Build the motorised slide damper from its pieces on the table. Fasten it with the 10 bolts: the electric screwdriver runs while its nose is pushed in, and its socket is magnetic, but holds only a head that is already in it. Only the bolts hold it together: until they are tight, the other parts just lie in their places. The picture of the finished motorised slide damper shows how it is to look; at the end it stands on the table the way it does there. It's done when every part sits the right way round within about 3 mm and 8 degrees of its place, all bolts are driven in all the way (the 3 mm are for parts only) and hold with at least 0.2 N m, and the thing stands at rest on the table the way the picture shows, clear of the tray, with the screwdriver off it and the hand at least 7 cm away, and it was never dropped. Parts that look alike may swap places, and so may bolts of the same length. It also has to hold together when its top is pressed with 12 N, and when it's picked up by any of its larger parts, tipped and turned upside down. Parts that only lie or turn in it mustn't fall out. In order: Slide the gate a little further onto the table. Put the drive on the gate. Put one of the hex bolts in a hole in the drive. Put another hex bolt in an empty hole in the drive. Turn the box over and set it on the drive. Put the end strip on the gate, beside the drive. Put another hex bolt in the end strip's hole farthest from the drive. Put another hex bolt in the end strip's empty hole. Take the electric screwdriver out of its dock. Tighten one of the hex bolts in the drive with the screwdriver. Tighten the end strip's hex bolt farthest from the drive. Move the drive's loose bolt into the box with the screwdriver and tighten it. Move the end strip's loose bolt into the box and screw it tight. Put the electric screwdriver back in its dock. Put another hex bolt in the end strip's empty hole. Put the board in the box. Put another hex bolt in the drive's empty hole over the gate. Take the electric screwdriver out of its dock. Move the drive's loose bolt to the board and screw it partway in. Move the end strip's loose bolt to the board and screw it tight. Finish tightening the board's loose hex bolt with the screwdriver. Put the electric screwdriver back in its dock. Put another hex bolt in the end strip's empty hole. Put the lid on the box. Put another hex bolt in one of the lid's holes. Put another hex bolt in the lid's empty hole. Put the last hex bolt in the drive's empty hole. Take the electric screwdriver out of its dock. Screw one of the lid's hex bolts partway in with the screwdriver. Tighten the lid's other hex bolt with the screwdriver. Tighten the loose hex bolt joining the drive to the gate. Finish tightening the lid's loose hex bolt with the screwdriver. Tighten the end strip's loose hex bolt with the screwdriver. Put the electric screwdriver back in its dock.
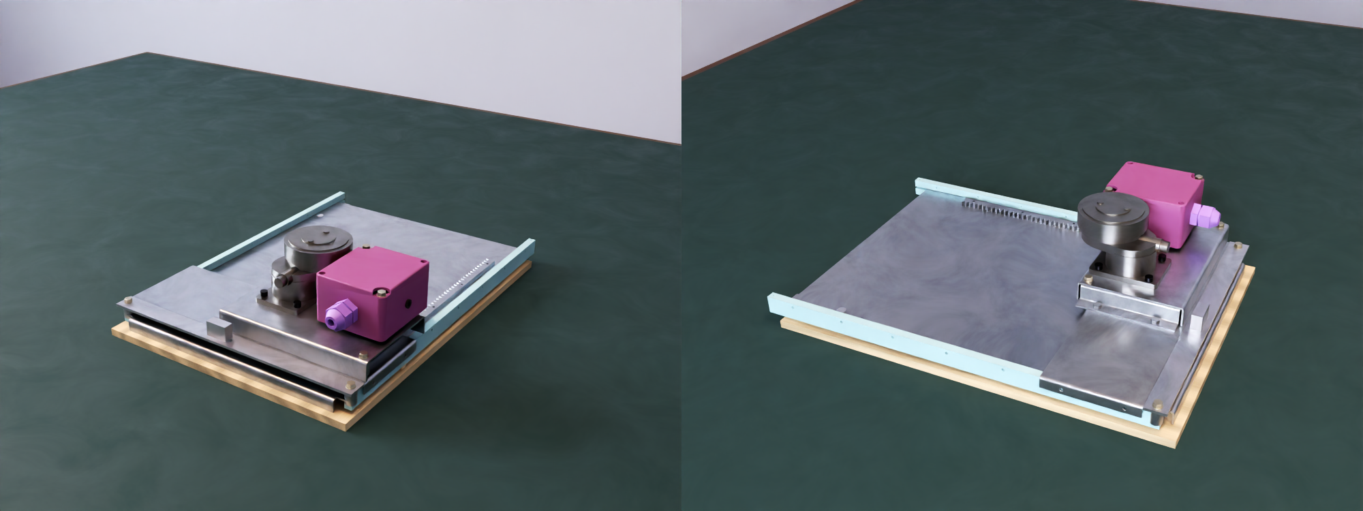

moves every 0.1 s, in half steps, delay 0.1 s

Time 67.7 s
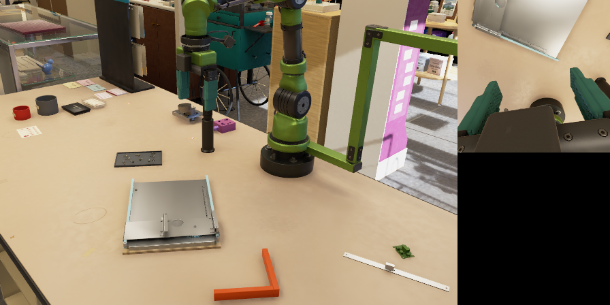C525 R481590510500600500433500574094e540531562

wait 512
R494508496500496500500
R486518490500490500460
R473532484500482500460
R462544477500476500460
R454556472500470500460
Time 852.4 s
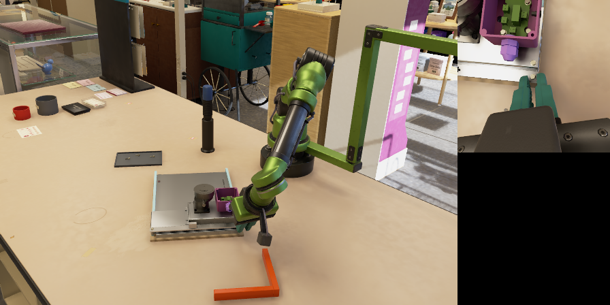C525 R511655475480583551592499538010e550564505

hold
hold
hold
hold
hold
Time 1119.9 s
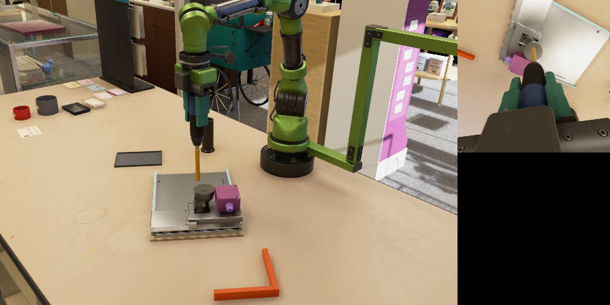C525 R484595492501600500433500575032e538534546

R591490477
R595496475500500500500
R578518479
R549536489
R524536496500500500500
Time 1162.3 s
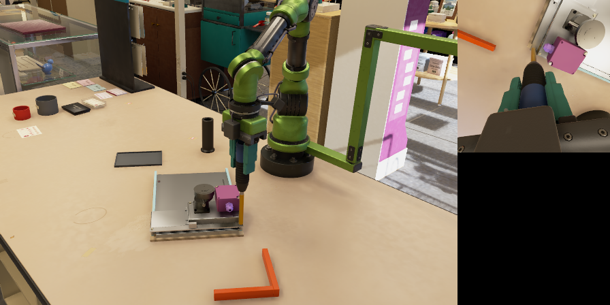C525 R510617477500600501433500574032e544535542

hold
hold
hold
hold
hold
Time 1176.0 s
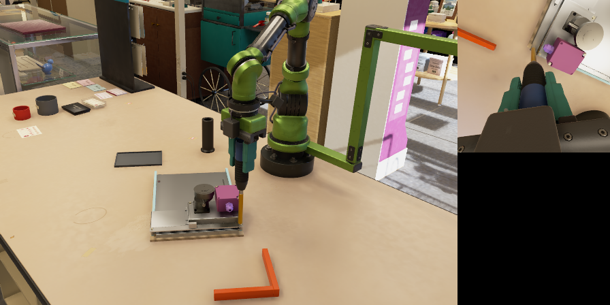C525 R509615476500600501431500572032e544535541

R465490472500474500500
R450490465500466500500
R436490457500456500500
R423492450500446500500
R413494452498440501500
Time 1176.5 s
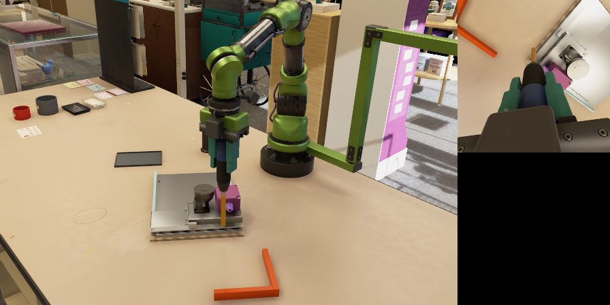C525 R497612468501600501413500550032e538540532

R410494455498438501500
R408496462498436501500
R405498472498432501500
R407498494499430503500
R415498523499428503500
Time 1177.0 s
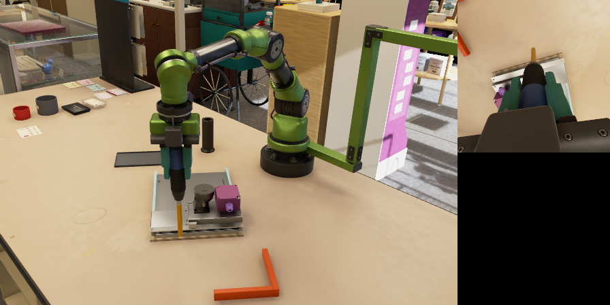C525 R473611456501600501400501491032e519557518

R435498544498434501500
R460502556500444500500
R480506553501456502500
R493508541500468500500
R498512524500482500500
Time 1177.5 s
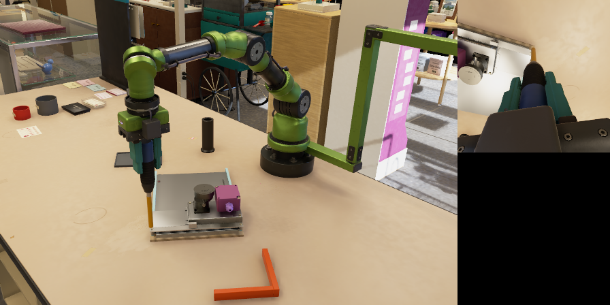C525 R457613467500600500421500439032e511557523

R499516509
R501512502
R500504500
hold
hold
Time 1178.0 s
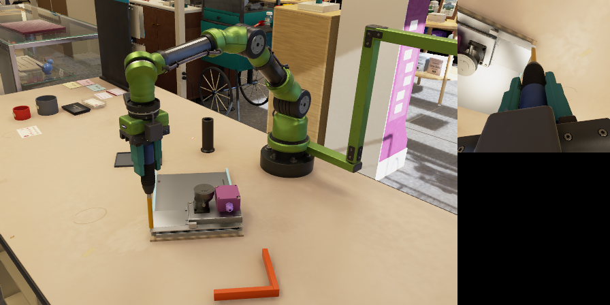C525 R457616470500600500426500433032e511555526

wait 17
R503500501
R504502501
hold
hold
R501498502
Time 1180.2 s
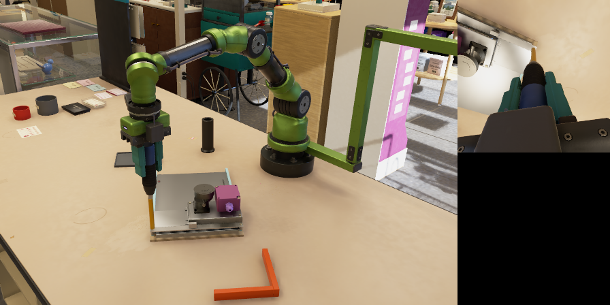C525 R457616470500600500426500433032e511554526

hold
R500498500
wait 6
R499498498
R501498497501500502500
hold
hold
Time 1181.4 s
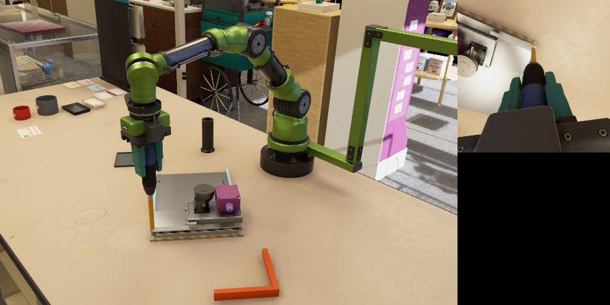C525 R458616470499600501426500433032e512554526

hold
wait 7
R500502500
R500504500
Re504502494
R500504500
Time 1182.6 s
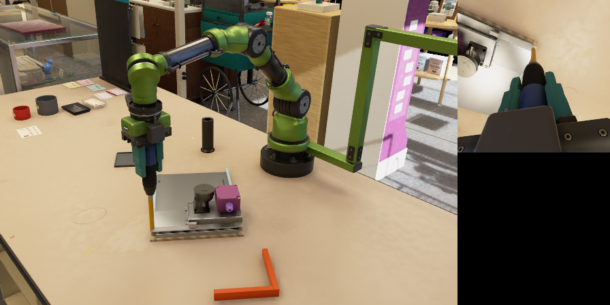C525 R458617470499600501426500433032e512554526

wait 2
R500506500
hold
R499508498
hold
R500510500
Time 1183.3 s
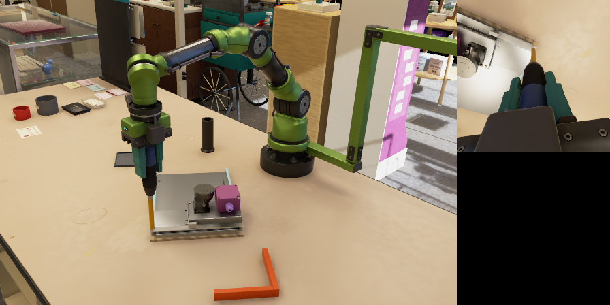C525 R458617470499600501425500433032e512554525

R500512500
hold
hold
hold
hold
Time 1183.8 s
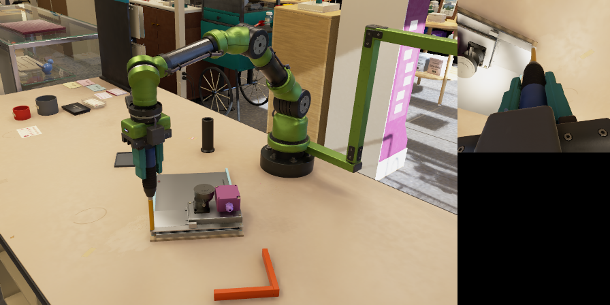C525 R458618470499600501426500433032e512554525

hold
hold
hold
hold
R500508500
hold
R500508500
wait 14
R500510500
hold
hold
R500510500
hold
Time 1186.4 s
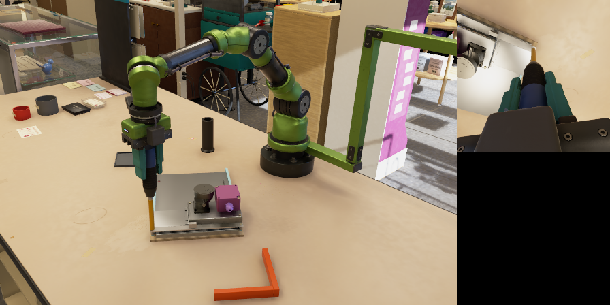C525 R458618470499600501426500433032e513554525

hold
R500498500
hold
hold
hold
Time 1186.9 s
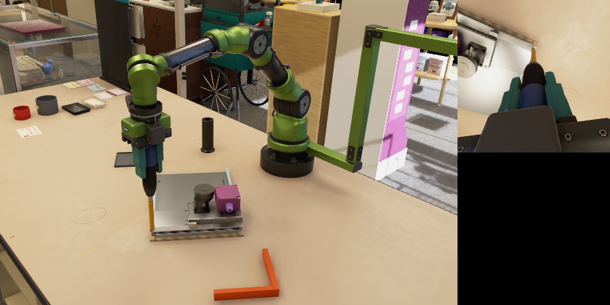C525 R458617470499600501426500433032e513554525

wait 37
R500498500
R500488500
R498466501500504500500
R497438503500510500500
R483436512500526500500
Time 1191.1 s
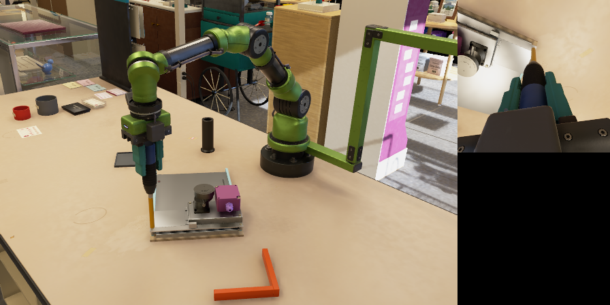C525 R457614470499600501425500434032e513554525

R466446525500548500500
R454462537500562500500
R451474547498572501500
R451480553498576501500
R456484556500576500500
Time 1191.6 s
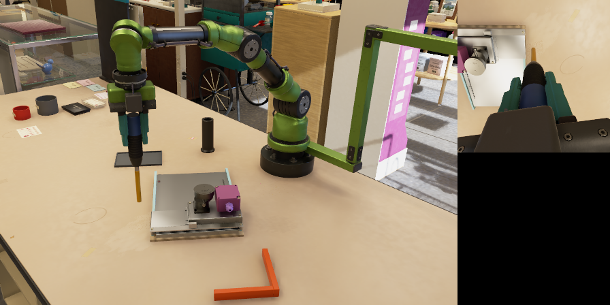C525 R448601478499600501403499476032e508557526

R461488558500576500500
R464490559500576500500
R468490560500576500500
R472492560501576502500
R479492560501576502500
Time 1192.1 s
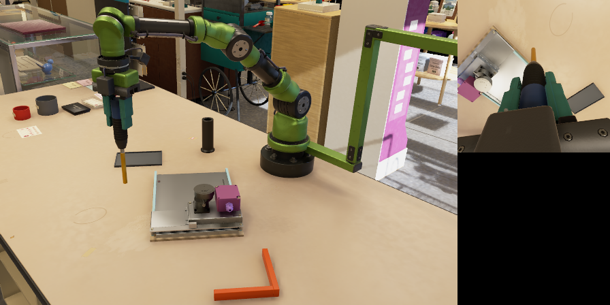C525 R437598494500600500412500547032e503556531

R484492563500576500500
R489494561500576500500
R494494561500576500500
R500494566500576500500e520480510
R505492568500576500500
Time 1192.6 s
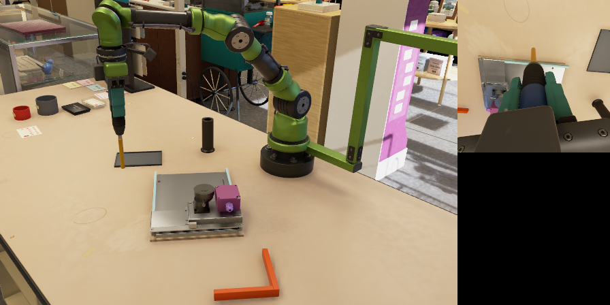C525 R433597511500600501466499594032e505552536

R509492569500576500500
R512492570500578500500
R517494568500578500500
R524494568500576500500
R529494570500576500500
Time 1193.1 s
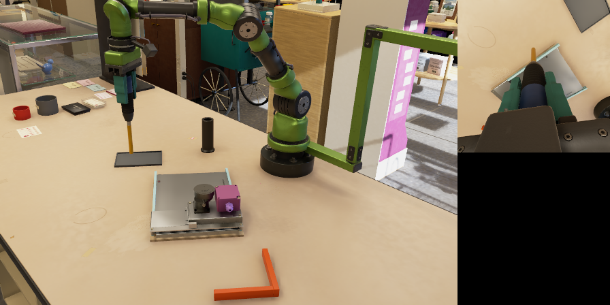C525 R435595530500600500539500592032e512545540

R531494572500576500500
R538492572500576500500e536480511
R542492572500576500500
R548492572500576500500
R550492571500578500500
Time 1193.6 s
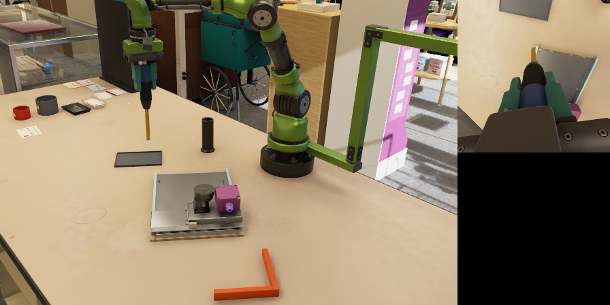C525 R444594550499600500591501542032e522539544

R554494570500578500500
R559494571499576498500e545482527
R558494569499572498500
R557494561500566500500
R556496559502564499500e537496498
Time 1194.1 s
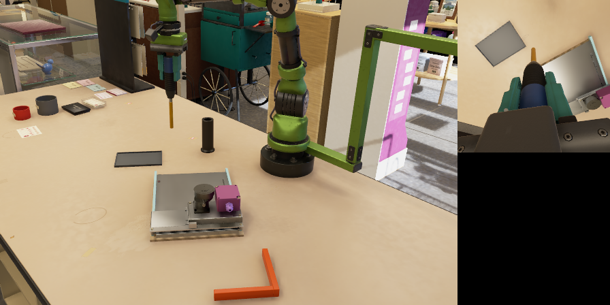C525 R459592570499600500596500471032e535533552

R565494564501568497500
R571490570499572498500
R571488569500570500500
R563496560502562499500
R544518542502544499500e491510475
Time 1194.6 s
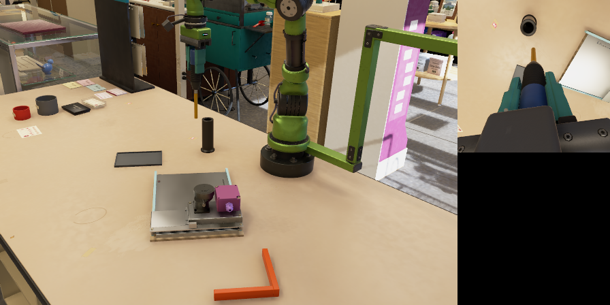C525 R477591588499600499558500419032e541534544

R525544523502526499500
R511572513502512499500
R502588506e485500505
R500580500
R499564498
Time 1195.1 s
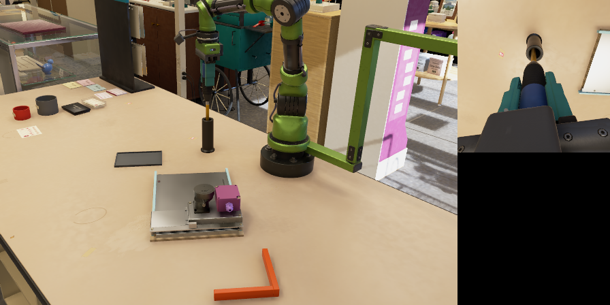C525 R484606595500600500537500407032e538536541

R499546498
R499534498
R500528500
R499526498
R500514500
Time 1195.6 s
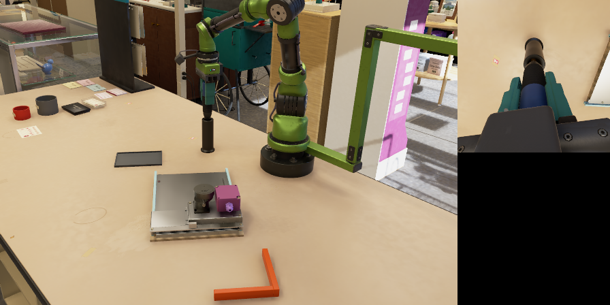C525 R484620595500600500538500407032e535536542

R500504500
hold
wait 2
R500498500
hold
hold
